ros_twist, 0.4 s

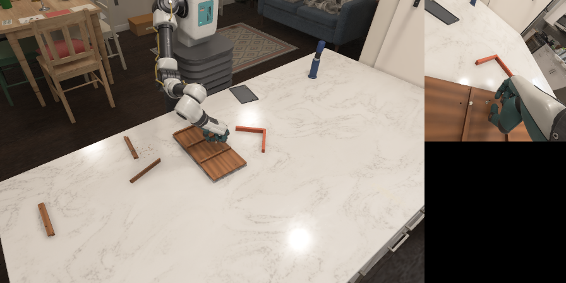R 565 -300 39, 2 3 -100, 42 91 3, 3, tips 17 34 107, 18 61 108, 6 43 74, -10 40 66, -21 39 60. Base. Camera 1262 -835 832, -60 44 -67, 60 80 -1

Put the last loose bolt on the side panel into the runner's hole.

twist: {linear: {x: -0.015, y: 0.010, z: -0.024}, angular: {x: 0.02, y: -0.01, z: 0.00}}
gripper: {position: 0.003}
thumb: {thumb_x: 0.000, thumb_y: 0.000, thumb_z: 0.000}
index: {index_x: 0.000, index_y: 0.000, index_z: 0.000}
middle: {middle_x: 0.000, middle_y: 0.000, middle_z: 0.000}
ring: {ring_x: 0.000, ring_y: 0.000, ring_z: 0.000}
little: {little_x: 0.000, little_y: 0.000, little_z: 0.000}
cmd_vel: {linear: {x: 0.000, y: 0.000}, angular: {z: 0.000}}
